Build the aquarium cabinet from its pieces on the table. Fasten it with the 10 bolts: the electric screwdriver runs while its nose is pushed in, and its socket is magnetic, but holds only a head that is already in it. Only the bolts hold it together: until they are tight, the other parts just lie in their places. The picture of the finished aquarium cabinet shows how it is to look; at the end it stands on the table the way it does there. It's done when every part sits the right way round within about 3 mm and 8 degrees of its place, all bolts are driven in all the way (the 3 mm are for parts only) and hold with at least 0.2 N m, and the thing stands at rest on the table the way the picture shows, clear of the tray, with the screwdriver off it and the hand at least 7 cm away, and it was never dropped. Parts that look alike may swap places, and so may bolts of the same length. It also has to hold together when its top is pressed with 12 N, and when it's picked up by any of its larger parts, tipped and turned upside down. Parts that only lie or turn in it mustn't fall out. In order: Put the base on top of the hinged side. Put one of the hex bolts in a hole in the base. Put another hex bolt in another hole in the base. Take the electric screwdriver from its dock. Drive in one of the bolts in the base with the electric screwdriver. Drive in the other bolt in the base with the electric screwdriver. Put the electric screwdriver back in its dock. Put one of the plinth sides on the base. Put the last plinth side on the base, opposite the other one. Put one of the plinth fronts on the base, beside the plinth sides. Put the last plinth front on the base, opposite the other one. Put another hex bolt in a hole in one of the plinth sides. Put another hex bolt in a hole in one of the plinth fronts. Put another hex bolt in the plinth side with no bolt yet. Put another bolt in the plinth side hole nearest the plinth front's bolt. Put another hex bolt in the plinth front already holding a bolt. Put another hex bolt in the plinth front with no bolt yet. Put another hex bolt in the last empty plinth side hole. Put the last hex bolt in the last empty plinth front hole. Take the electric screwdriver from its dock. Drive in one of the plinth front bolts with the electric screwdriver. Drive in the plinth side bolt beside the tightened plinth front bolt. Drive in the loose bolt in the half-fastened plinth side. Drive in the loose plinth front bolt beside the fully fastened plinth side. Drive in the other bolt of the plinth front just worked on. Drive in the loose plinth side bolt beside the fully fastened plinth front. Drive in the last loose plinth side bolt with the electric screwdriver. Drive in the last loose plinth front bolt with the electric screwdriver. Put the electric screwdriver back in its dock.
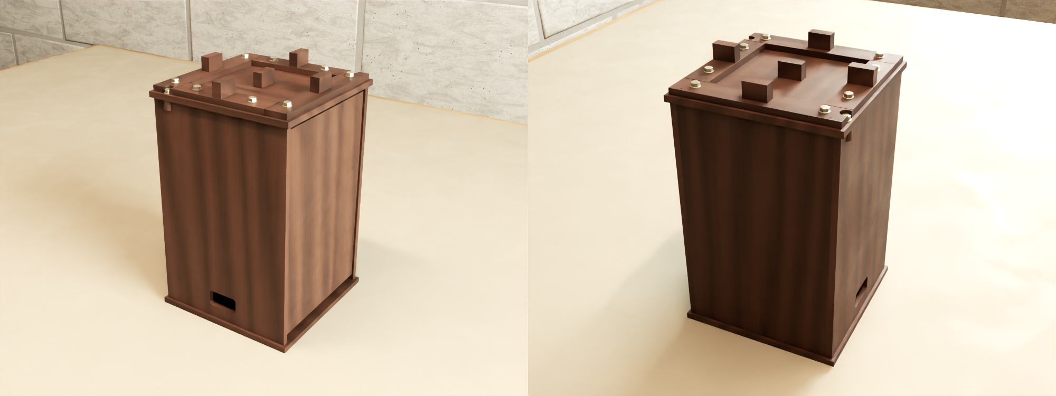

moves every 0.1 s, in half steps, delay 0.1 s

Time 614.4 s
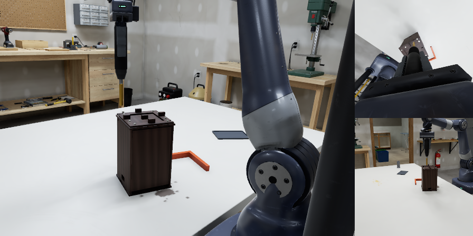C516 R464516446501600500473501596033e530471395

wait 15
R504500500
R507508499
R509512500
R509514500
R509514500
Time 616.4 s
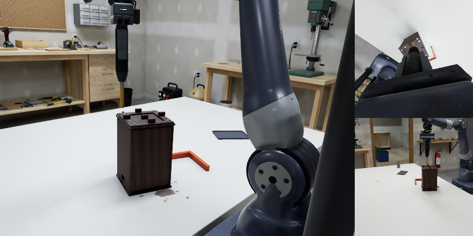C516 R465518446501600500473501596033e531471395

R507512499501502503500
R505510498
R504504500500500500500
R502502501
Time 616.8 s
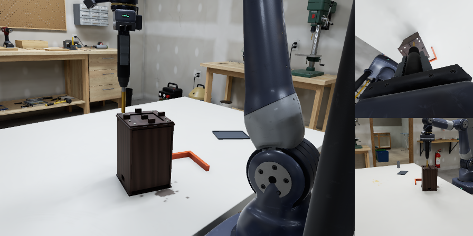C516 R466521446500600500474500597033e533470394

R502500501
hold
R503498499
R501498498
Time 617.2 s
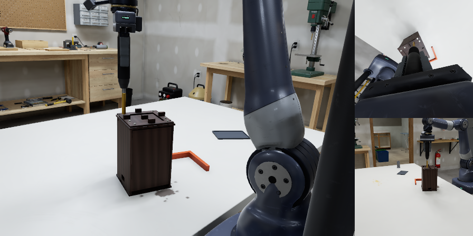C516 R466522446500600500474500596033e532470394

hold
R501500498
hold
R503498499
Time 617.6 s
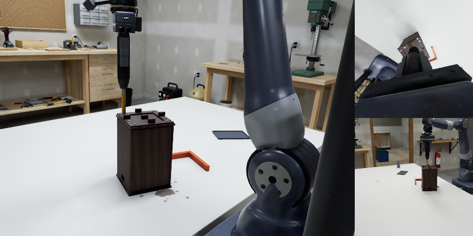C516 R466522446501600500474500596033e532470394

hold
R502500501
R502502501
R503506499
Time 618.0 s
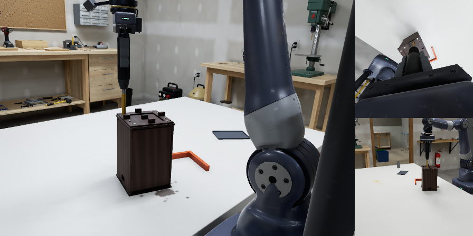C516 R466522446500600500474500596033e532470394

R503508499
R501508498
R500508500
R500510500
